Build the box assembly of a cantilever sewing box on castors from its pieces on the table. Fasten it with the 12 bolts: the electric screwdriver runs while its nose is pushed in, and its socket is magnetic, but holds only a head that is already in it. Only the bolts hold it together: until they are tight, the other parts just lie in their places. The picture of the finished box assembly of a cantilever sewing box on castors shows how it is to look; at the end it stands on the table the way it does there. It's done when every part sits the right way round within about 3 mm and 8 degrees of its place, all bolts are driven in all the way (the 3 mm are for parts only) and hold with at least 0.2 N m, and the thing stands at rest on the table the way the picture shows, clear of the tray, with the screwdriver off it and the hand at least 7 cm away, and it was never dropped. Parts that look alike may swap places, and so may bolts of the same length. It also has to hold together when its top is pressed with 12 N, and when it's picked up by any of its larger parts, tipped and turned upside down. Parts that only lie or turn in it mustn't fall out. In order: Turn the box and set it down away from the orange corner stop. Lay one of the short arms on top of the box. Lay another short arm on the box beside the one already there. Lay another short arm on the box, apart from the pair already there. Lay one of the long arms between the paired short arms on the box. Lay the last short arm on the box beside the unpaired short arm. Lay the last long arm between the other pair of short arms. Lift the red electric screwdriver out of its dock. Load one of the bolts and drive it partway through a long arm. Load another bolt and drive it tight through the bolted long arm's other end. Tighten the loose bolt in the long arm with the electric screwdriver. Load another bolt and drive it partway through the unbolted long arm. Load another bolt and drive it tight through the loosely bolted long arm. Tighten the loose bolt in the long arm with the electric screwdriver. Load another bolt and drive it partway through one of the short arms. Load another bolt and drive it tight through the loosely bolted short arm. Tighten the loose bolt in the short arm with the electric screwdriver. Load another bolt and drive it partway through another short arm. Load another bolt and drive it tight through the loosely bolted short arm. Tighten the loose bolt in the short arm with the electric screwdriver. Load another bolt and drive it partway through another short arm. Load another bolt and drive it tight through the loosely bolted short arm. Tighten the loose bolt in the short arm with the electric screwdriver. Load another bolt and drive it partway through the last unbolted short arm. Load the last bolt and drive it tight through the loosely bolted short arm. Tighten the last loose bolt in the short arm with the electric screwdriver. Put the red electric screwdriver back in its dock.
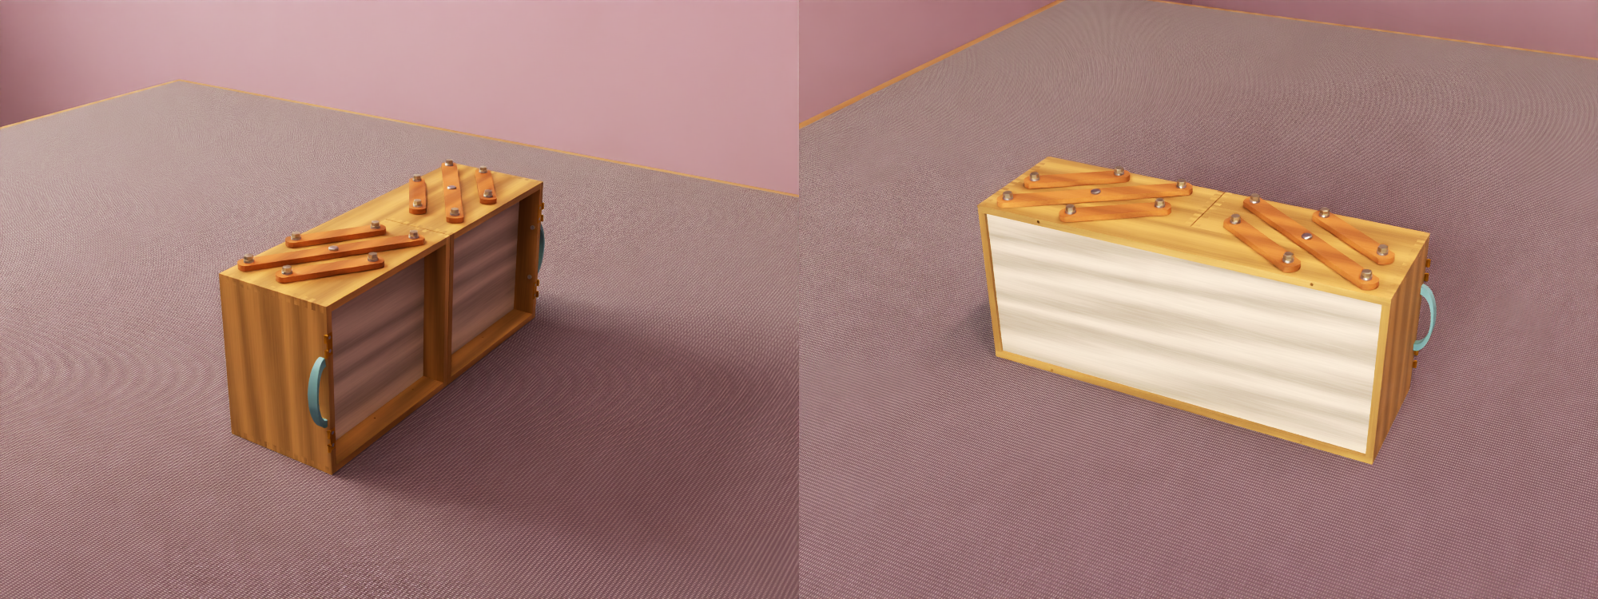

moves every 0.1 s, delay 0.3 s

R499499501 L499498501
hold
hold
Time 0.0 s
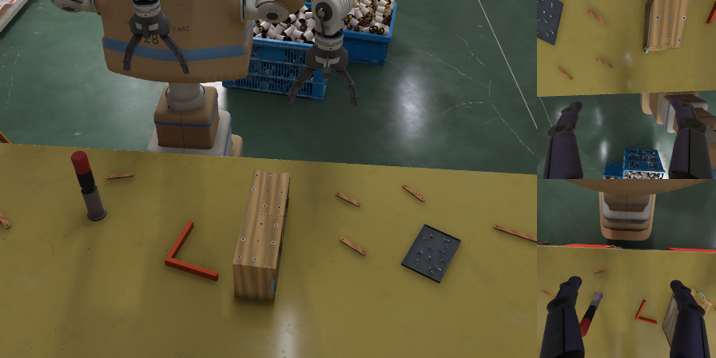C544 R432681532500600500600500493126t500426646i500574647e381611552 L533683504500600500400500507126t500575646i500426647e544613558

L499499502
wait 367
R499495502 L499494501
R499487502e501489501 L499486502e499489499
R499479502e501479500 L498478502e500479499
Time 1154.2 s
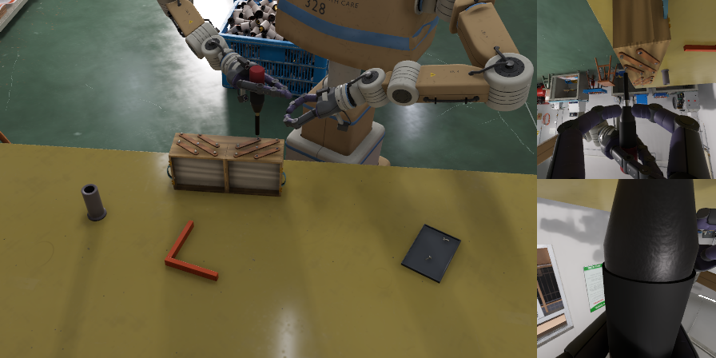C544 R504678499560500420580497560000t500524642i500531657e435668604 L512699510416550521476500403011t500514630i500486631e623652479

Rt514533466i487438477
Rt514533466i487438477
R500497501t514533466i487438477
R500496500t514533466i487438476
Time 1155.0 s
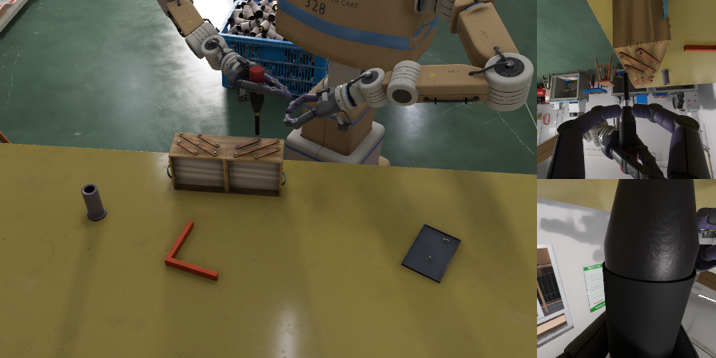C544 R504678499560500420580497560000t500524642i500531657e435668604 L512700510416550521476500403011t500514630i500486631e623652479

R501500500t514533466i487438477
R501500501t514533466i487438477
R501501502t514533466i487438476
Rt514533466i487438476
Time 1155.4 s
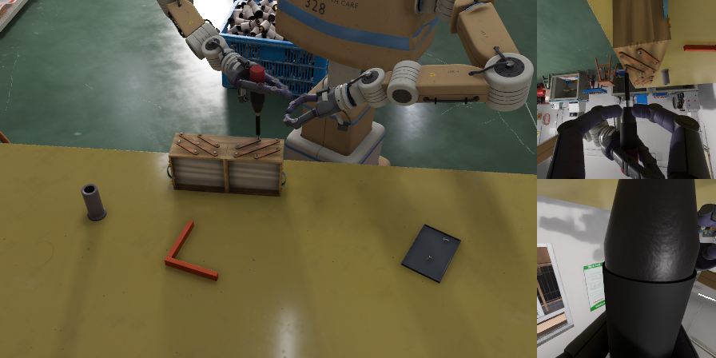C544 R504678498560499420580497560000t500524642i500531657e435669604 L512699510416550521476500403011t500514630i500486631e624652479

Rt514533466i487438476
Rt514533466i487438477
Rt514533466i487438477
Rt514533466i487438477
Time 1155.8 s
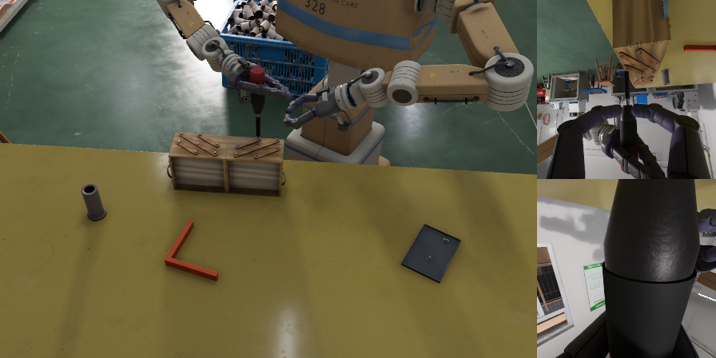C544 R505678498560499420580497560000t500524642i500531657e435669604 L512699510416550521476500403011t500514630i500486631e624652479

Rt514533466i487438477
Rt514533466i487438476
Rt514533466i487438476
Rt514533466i487438476
Rt514533466i487438477
Rt514533466i487438477
Rt514533466i487438477
Rt514533466i487438477
Rt514533466i487438476
Rt514533466i487438476
Rt514533466i487438476
Rt514533466i487438477
Rt514533466i487438477
Rt514533466i487438477
Rt514533466i487438477
Rt514533466i487438476
Rt514533466i487438476
Rt514533466i487438476
Rt514533466i487438477
R500499500t514533466i487438477
Rt514533466i487438477
R501499500t514533466i487438477
R501499501t514533466i487438476
Rt514533466i487438476
R500500501t514533466i487438476e499495497
Rt514533466i487438477
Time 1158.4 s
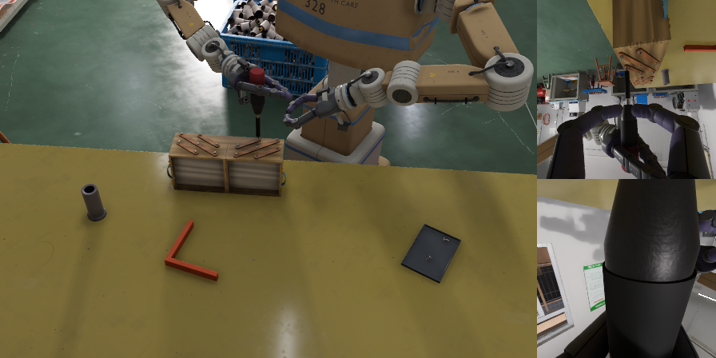C544 R505679498560499420580497560000t500524642i500531657e436669603 L512699510416550521476500403011t500514630i500486631e624652479

R500500500t514533466i487438477
R501500501t514533466i487438477
Rt514533466i487438477
Rt514533466i487438476
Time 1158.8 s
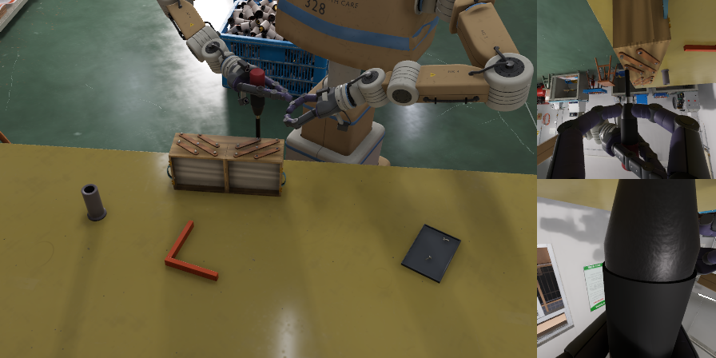C544 R504679498560499420580497560000t500524642i500531657e435669603 L512700510416550521476500403011t500514630i500486631e624652479

Rt514533466i487438476
Rt514533466i487438476
Rt514533466i487438476
Rt514533466i487438477
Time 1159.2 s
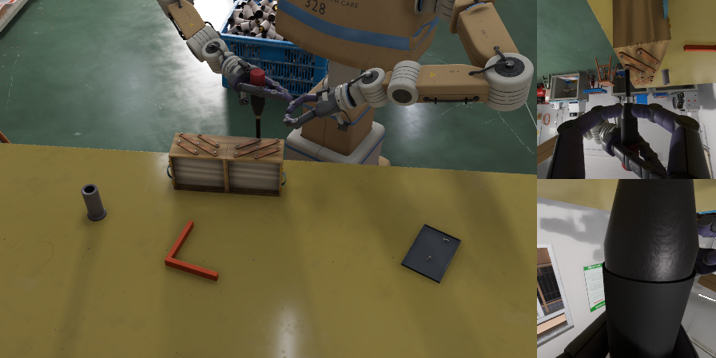C544 R505680498560499420580497560000t500524642i500531657e435668603 L512699510416550521476500403011t500514630i500486631e624652479

Rt514533466i487438477
Rt514533466i487438477
Rt514533466i487438477
Rt514533466i487438477
Rt514533466i487438476
Rt514533466i487438476
Rt514533466i487438476
Rt514533466i487438477
Rt514533466i487438477
Rt514533466i487438477
Rt514533466i487438477
Rt514533466i487438476
Rt514533466i487438476
Rt514533466i487438476
Rt514533466i487438477
Rt514533466i487438477
Rt514533466i487438477
Rt514533466i487438477
R500498501t514533466i487438476
R500497501t514533466i487438476
Rt514533466i487438476
R501496502t514533466i487438477
R501497502t514533466i487438477
Rt514533466i487438477
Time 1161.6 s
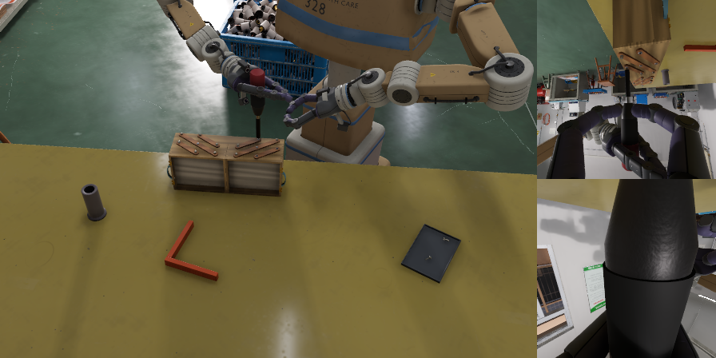C544 R504680498560500420580497560000t500524642i500531657e435668603 L512700510416550521476500403011t500514630i500486631e623652479

R501499501t514533466i487438477
R501499501t514533466i487438476
R501499501t514533466i487438476
Rt514533466i487438476
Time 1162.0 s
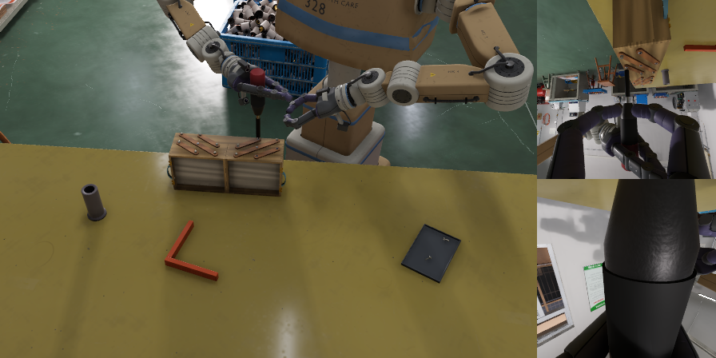C544 R505679498560499420580497560000t500524642i500531657e435669603 L512699510416550521476500403011t500514630i500486631e624652479

Rt514533466i487438477
Rt514533466i487438477
Rt514533466i487438477
Rt514533466i487438477
Rt514533466i487438476
Rt514533466i487438476
Rt514533466i487438476
Rt514533466i487438477
Rt514533466i487438477
Rt514533466i487438477
Rt514533466i487438477
Rt514533466i487438476
Rt514533466i487438476
Rt514533466i487438476
Rt514533466i487438477
Rt514533466i487438477
Rt514533466i487438477
Rt514533466i487438477
Rt514533466i487438476
Rt514533466i487438476
Rt514533466i487438476
Rt514533466i487438477
Rt514533466i487438477
Rt514533466i487438477
Rt514533466i487438477
Rt514533466i487438476
Rt514533466i487438476
Rt514533466i487438476
Rt514533466i487438477
Rt514533466i487438477
Rt514533466i487438477
Rt514533466i487438477
Rt514533466i487438476
Rt514533466i487438476
Rt514533466i487438476
Rt514533466i487438477
Rt514533466i487438477
Rt514533466i487438477
Rt514533466i487438477
Rt514533466i487438476
Rt514533466i487438476
Rt514533466i487438476
Rt514533466i487438477
Rt514533466i487438477
Rt514533466i487438477
Rt514533466i487438477
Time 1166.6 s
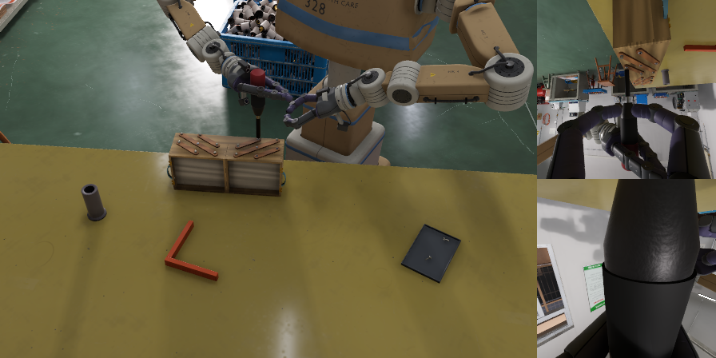C544 R505680498560499420580497560000t500524642i500531657e436669603 L512699510416550521476500403011t500514630i500486631e623652479

Rt514533466i487438476
Rt514533466i487438476
Rt514533466i487438476
Rt514533466i487438477
Rt514533466i487438477
Rt514533466i487438477
Rt514533466i487438477
Rt514533466i487438477
Rt514533466i487438476
Rt514533466i487438476
Rt514533466i487438476
Rt514533466i487438476
Rt514533466i487438477
Rt514533466i487438477
Rt514533466i487438477
Rt514533466i487438477
Rt514533466i487438477
R501499501t514533466i487438476
R501501501500500500500t514533466i487438476
R500503501t514533466i487438476
R500504502499500499500t514533466i487438477
R500505502t514533466i487438477
Rt514533466i487438477
R501504501t514533466i487438477
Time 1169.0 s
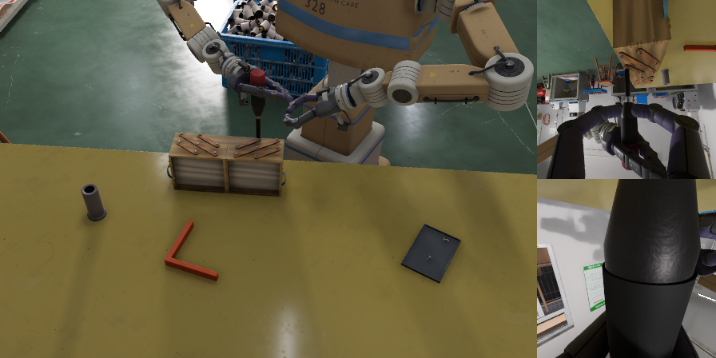C544 R505680498560499420580497560000t500524642i500531657e436669603 L512699510416550521476500403011t500514630i500486631e623652479

Rt514533466i487438476
Rt514533466i487438476
Rt514533466i487438476
R500504502t514533466i487438477
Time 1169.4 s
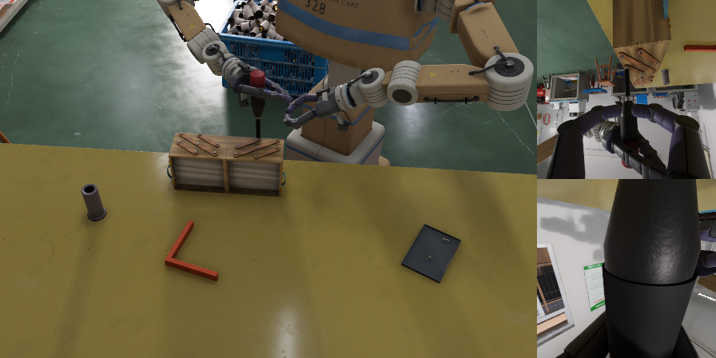C544 R505681498560498420580497560000t500524642i500531657e436670603 L512699510416550521476500403011t500514630i500486631e623652479

Rt514533466i487438477
Rt514533466i487438477
R501503501t514533466i487438477
R502504501498500500500t514533466i487438477
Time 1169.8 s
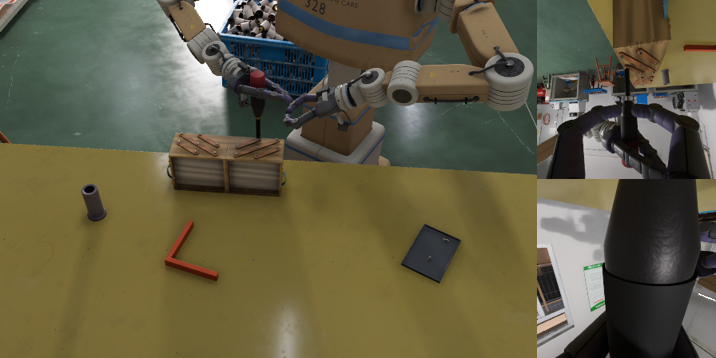C544 R505681498560498420580497560000t500524642i500531657e436670603 L512700510416550521476500403011t500514630i500486631e623652479

R502504501498500501500t514533466i487438476
R501505502498500501500t514533466i487438476
R501506502498500501500t514533466i487438476
R501506502498500501500t514533466i487438477
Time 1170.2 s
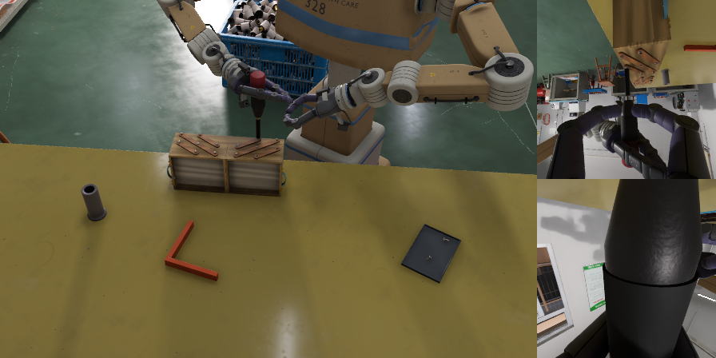C544 R505681498560498420580498560000t500524642i500531657e436670603 L512699510416550521476500403011t500514630i500486631e623652479

R501506501498500501500t514533466i487438477
R500506501t514533466i487438477
Rt514533466i487438477
R500506502t514533466i487438476
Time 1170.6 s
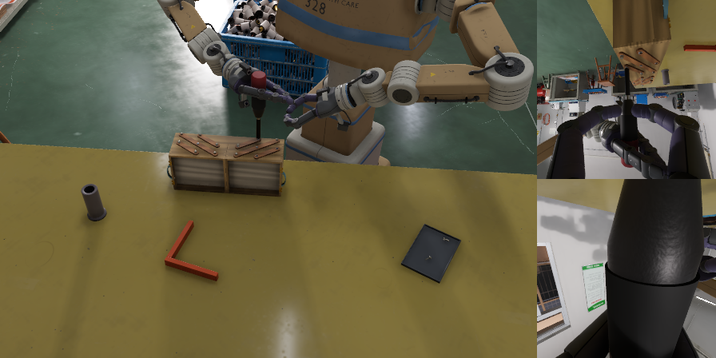C544 R505681498560500420580500560000t500524642i500531657e436669603 L512699510416550521476500403011t500514630i500486631e623652479

R500506502t514533466i487438476
Rt514533466i487438476
Rt514533466i487438477
Rt514533466i486438477
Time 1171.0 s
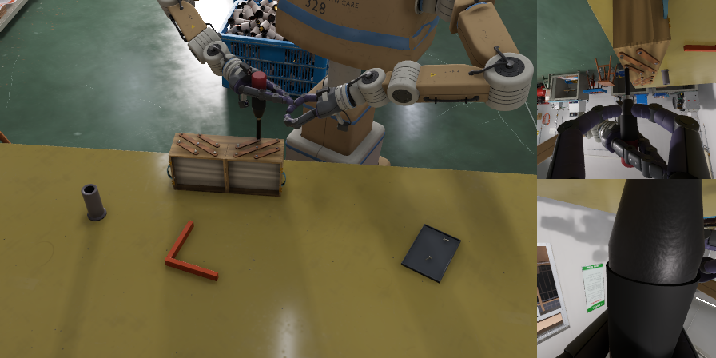C544 R505682498560500420580501560000t500524642i500531657e436669602 L512699510416550521476500403011t500514630i500486631e623652479

R500506502t514533466i486438477
Rt514533466i486438477
R500506502t514533466i486438477
Rt514533466i486438476
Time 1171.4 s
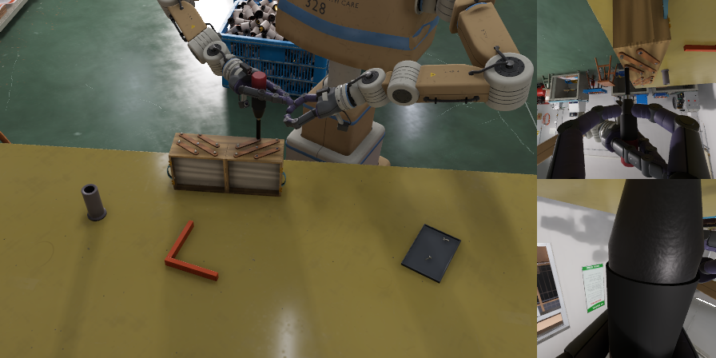C544 R505682498560500420580501560000t500524642i500531657e436669602 L512699510416550521476500403011t500514630i500486631e623652479

Rt514533466i486438476
R500506502t514533466i486438476
Rt514533466i486438477
Rt514533466i486438477
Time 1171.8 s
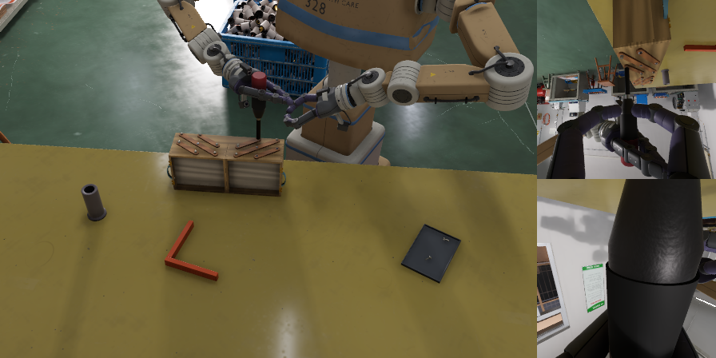C544 R505682498560500420580501560000t500524642i500531657e436669602 L512699510416550521476500403011t500514630i500486631e623652479

Rt514533466i486438477
Rt514533466i486438477
Rt514533466i486438476
R500506502t514533466i486438476
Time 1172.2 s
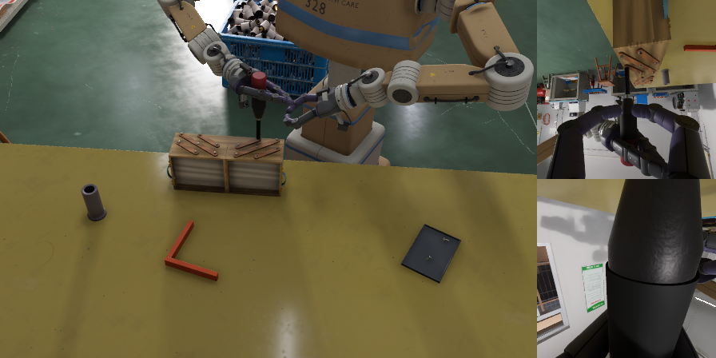C544 R505682498561500420580501561000t500524642i500531657e436669603 L512699510416550521476500403011t500514630i500486631e623652479

Rt514533466i486438476
Rt514533466i486438477
Rt514533466i486438477
R500505501t514533466i486438477
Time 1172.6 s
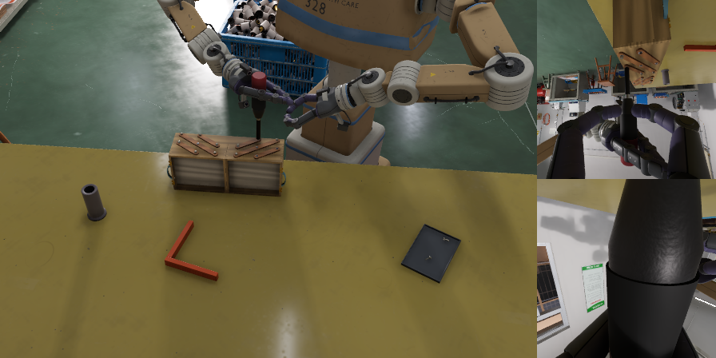C544 R505682498560500420580501560000t500524642i500531657e436669603 L512699510416550521476500403011t500514630i500486631e623652479

R500503502499500499500t514533466i486438477
R500500502500500498500t514533466i486438477
R499497502t514533466i486438477
R499496502500500498500t514533466i486438476
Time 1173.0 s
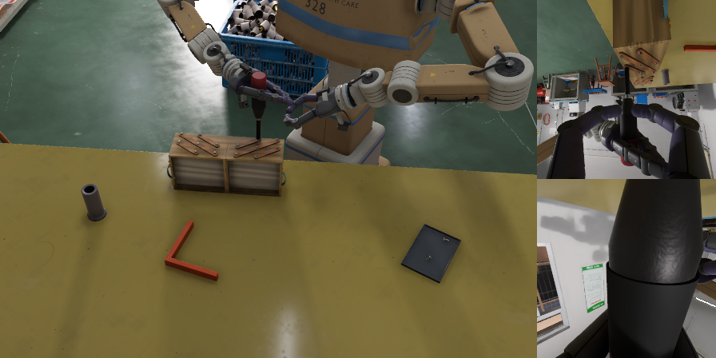C544 R505682498560500420580501560000t500524642i500531657e436669603 L512699510416550521476500403011t500514630i500486631e623652479

R500497501500500498500t514533466i486438476
R500498501499500498500t514533466i486438476
Rt514533466i486438477
Rt515533466i486438477
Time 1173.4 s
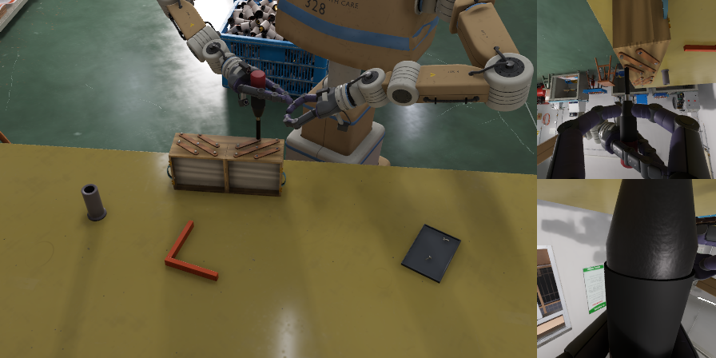C544 R505681498560501420580498560000t500524642i500530657e435669603 L512700510416550521476500403011t500514630i500486631e623652479

Rt515533466i486438477
Rt515533466i486438477
Rt515533466i486438477
Rt515533466i486438477
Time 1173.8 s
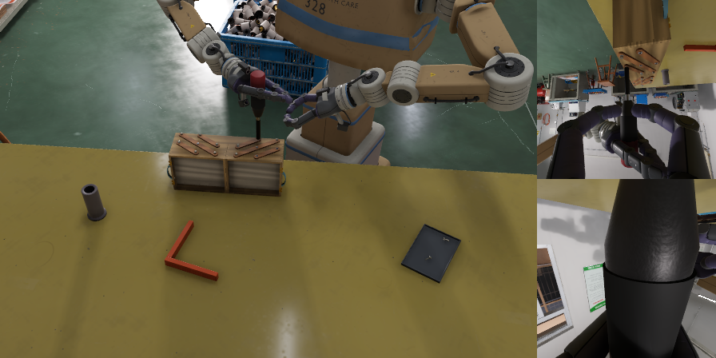C544 R505681498560499420580498560000t500524642i500531657e436669603 L512699510416550521476500403011t500514630i500486631e623652479

Rt515533466i486438477
Rt515533466i486438477
Rt515533466i486438476
Rt515533466i486438476
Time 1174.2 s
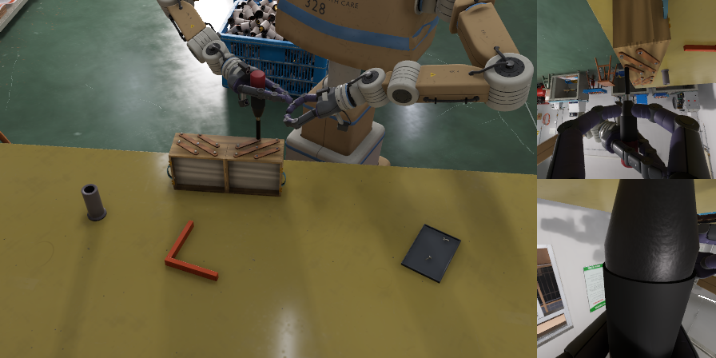C544 R505681498560499420580498560000t500524642i500531657e436669603 L512699510416550521476500403011t500514630i500486631e623652479

Rt515533466i486438476
Rt515533466i486438477
Rt515533466i486438477
Rt515533466i486438477
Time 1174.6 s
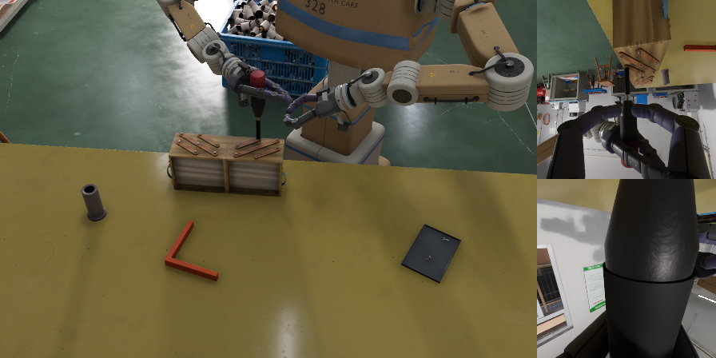C544 R505681498560500420580498560000t500524642i500530657e436669603 L512699510416550521476500403011t500514630i500486631e623652479

Rt515533466i486438477
Rt515533466i486438477
Rt515533466i486438477
Rt515533466i486438477
